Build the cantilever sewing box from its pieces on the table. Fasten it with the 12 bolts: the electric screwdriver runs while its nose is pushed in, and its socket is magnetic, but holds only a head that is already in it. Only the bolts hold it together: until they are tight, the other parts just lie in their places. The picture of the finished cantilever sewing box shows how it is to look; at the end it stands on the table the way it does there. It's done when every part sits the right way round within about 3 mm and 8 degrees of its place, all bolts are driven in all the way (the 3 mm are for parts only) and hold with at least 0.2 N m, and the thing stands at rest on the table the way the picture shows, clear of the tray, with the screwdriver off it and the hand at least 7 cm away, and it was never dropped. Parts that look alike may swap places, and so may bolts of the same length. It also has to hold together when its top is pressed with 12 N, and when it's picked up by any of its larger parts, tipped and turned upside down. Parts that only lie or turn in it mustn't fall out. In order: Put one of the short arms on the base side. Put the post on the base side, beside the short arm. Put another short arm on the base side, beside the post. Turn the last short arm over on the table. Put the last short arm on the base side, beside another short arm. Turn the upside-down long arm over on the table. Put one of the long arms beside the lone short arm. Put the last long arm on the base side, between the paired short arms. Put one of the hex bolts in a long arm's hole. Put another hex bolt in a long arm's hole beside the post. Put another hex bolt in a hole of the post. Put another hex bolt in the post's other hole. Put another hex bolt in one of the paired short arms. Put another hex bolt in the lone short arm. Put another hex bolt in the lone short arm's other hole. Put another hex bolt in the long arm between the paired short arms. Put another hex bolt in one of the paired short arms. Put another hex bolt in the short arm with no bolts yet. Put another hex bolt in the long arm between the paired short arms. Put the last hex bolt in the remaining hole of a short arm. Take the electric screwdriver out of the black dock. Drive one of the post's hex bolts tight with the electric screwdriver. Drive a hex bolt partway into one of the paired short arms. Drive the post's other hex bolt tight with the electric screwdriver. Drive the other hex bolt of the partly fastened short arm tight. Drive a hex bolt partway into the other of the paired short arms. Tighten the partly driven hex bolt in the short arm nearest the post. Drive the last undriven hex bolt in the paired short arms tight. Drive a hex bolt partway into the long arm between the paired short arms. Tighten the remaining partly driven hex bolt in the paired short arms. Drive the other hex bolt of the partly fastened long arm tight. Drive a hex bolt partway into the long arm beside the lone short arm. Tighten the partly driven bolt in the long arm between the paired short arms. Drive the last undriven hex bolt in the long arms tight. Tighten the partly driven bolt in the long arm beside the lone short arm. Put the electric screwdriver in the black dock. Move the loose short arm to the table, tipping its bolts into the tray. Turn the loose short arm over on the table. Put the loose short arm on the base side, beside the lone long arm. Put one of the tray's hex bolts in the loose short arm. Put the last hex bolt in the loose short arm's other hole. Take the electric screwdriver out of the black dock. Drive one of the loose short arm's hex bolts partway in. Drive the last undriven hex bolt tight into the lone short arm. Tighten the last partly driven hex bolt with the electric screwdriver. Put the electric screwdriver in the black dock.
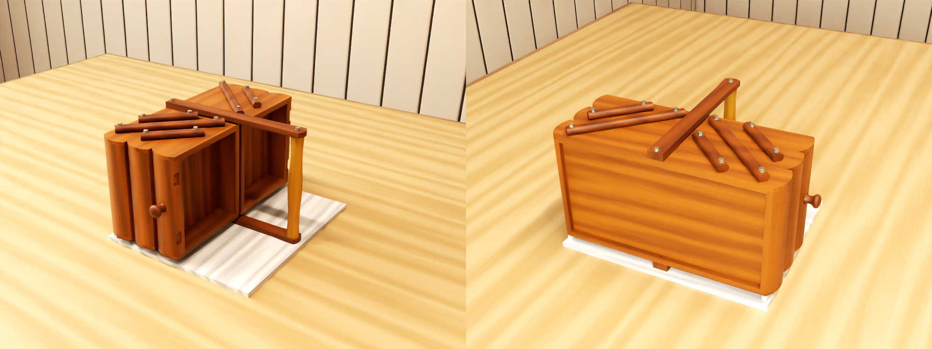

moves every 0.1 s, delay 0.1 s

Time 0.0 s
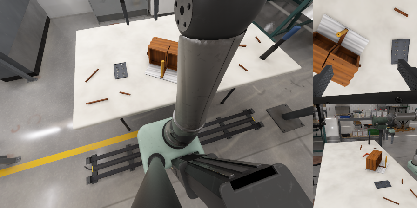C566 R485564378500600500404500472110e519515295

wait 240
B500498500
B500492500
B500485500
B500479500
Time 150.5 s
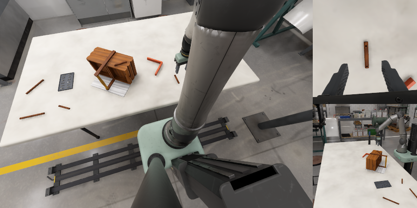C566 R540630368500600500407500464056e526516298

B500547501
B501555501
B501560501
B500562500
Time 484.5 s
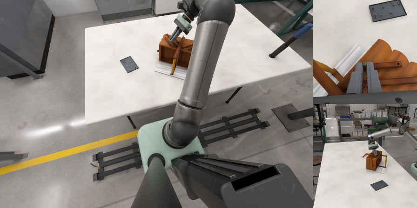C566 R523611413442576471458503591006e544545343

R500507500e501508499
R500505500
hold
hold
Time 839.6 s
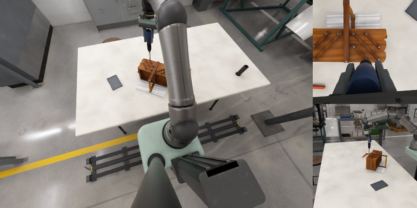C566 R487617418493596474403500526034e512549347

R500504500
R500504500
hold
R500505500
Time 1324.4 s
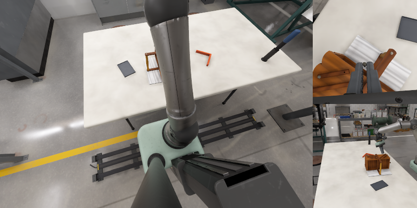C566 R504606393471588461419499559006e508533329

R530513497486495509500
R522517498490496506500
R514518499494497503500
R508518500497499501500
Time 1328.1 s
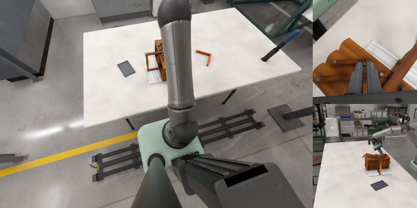C566 R515618391465576445416500554006e513542341

R497502496500499500500
R497502496
R498502497
R499502498
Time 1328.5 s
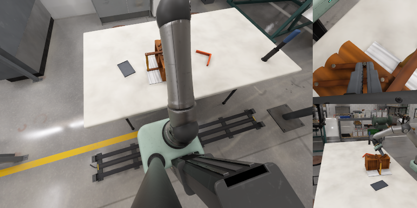C566 R513619389466576445415500553006e512541340

hold
R499501499
R499502499
hold
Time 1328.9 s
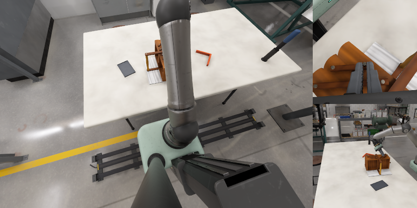C566 R513619389466576445415500553006e512541340

hold
R501501500
hold
hold
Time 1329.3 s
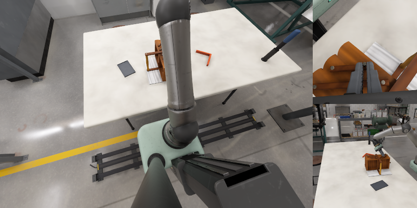C566 R513620389466576445415500553006e512541340

hold
hold
hold
hold
hold
hold
hold
hold
hold
hold
hold
hold
hold
hold
R499500500
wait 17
R500501500
R500504500
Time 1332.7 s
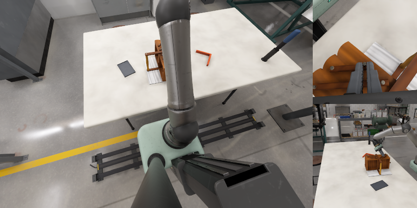C566 R513620389466576445415500553006e512541340

R500506500e498507500
R500506500
R499505500
R500503500e500503499
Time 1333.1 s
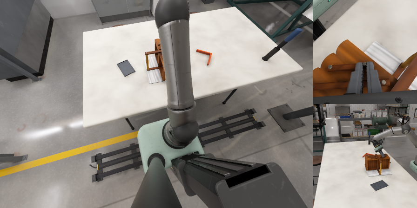C566 R513621389466576445415500553006e511542340

hold
hold
hold
hold
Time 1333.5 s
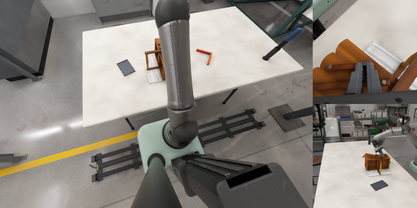C566 R513620389466576445415500553006e512542340

R500500500
hold
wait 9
R500500500500500500514
R500500500500500500507
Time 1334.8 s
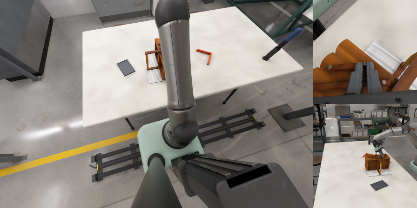C566 R513620389466576445415500553018e512542340

hold
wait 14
R500498500
R500494500
R500491500e500491500
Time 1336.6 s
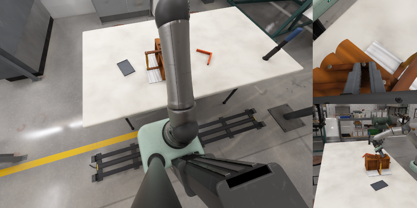C566 R513619389466576445415500553013e512541340

R500493500
hold
hold
hold
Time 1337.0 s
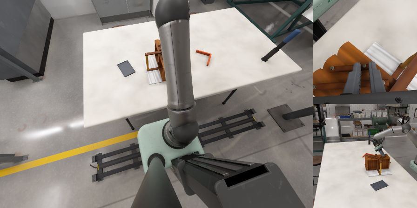C566 R513620389466576445415500553013e512541340

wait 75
R500499500
R500494500
R501487499500500500527
R507485495
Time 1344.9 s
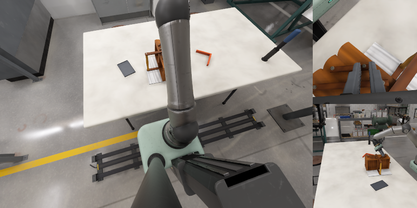C566 R513618389466576445415500553014e512540339

R515487490
R521491486
R524494484
R522497486
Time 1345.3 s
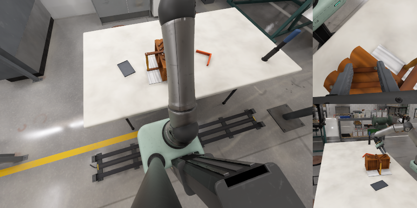C566 R520613384466576445415500553040e515536335

R519499488
R515499491
R511499494500500500500
R506500497
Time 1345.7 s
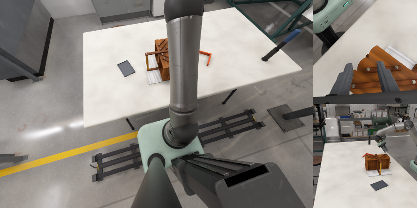C566 R528612379465576445415500553040e518534333

hold
hold
hold
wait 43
R500498500
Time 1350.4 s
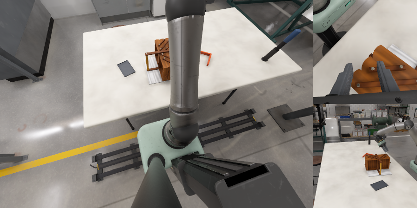C566 R529612379465576445415500553040e518534333

R500493500e498492501
R500486500e498485502
R500481500e499479501
R500476500e500476501
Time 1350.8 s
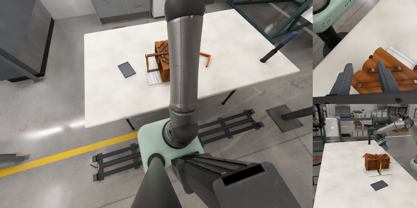C566 R529612379465576445415500553040e518534333

R500471500e500471501
R500469500e500467501
R500467500e499463503
R500467500e499460504
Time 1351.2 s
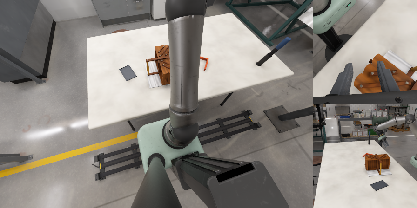C566 R529609379465576445415500553040e518533332

R500469500e498458506
R500472500e497458508
R500476501e497460509
R500482501e497464510
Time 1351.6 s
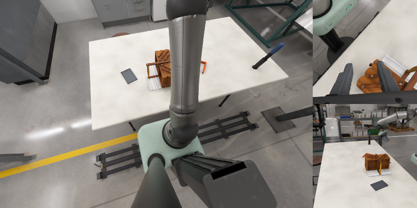C566 R529606379466576445415500553040e519532331

R500488500e497470510
R500494500e497478509
Re497487507
hold
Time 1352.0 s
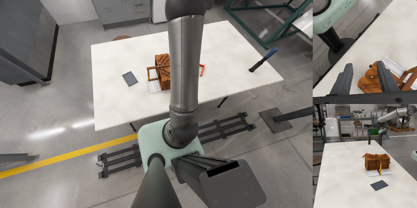C566 R529613379466576445415500553040e518535333

hold
hold
R500499500
hold
hold
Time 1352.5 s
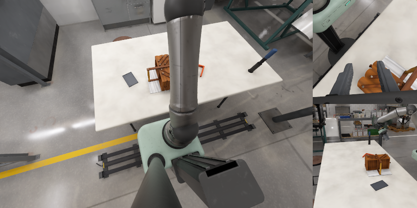C566 R529612379465576445415500553040e518534333

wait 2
B500498500
B500491500
B500480500
B500468500
B500457500
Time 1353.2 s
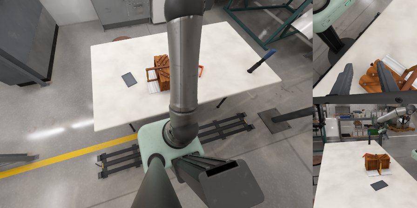C566 R529612379466576445415500553040e518534333

B500449500
B500443500
B499438500
B499436500
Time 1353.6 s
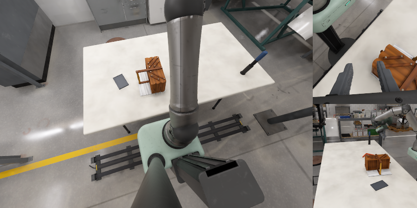C566 R529612379466576445415500553040e518534333

B500436501
B500439501
B500443500
B500450500
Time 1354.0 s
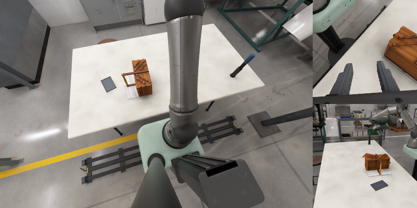C566 R529612379465576445415500553040e520534334

B500459500
B500469500
B500480500
B500492500
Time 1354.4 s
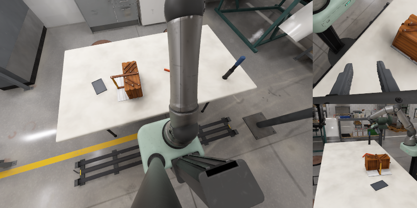C566 R529612379465576445415500553040e518534333

hold
hold
hold
hold
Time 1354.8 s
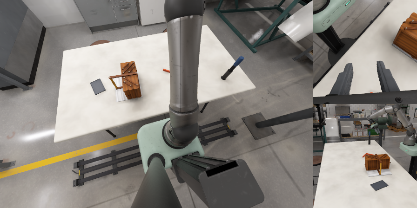C566 R529612379465576445415500553040e518534333

hold
hold
hold
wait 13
R504500501500498500522
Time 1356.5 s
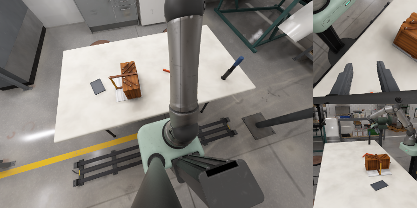C566 R529612379465576445415500553040e518534333

R512501502501494499500
R522502504502490499500
R530503506502486499500
R539504508503481499500
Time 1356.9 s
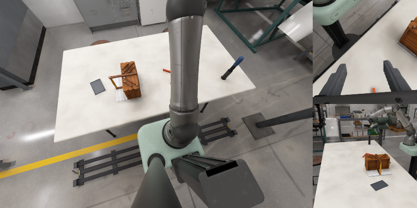C566 R538613381474578442408500540062e520536336

R546504510504477499500
R550504510505475499500
R551504511505474499500
R550504510505474499500
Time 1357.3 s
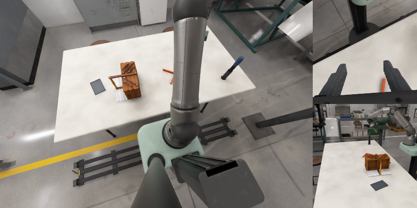C566 R559615385496582442400499505062e525540340

R549505510505474499500
R549505510505474500500
R550505511505474501500e511501501
R551505512505474501500
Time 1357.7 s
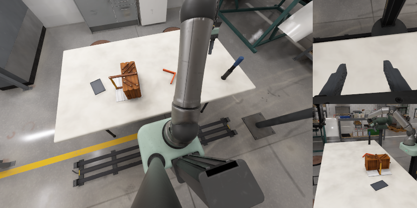C566 R580617390517586451406499466062e531541342

R550505512505473501500
R551505513505473502500
R551505513505474503500
R550507512504474503500
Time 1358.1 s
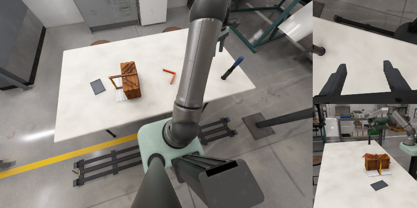C566 R603619395530589466427499432062e539541341

R548508512504474503500
R547508512504474504500
R548508512503474504500
R549507512503474504500
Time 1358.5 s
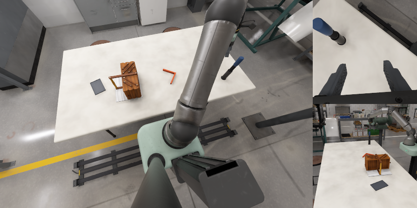C566 R624623400534592483458499409062e552543340

R548507512503474504500
R547508512502475504500
R545509512502476505500
R541509511501477504500
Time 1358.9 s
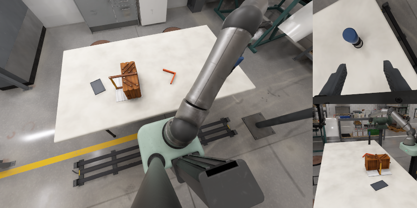C566 R644626405531595498495499400062e569551339

R536508509501480503500
R528509509501484503500
R523510507501487503500
R517510505501490502500
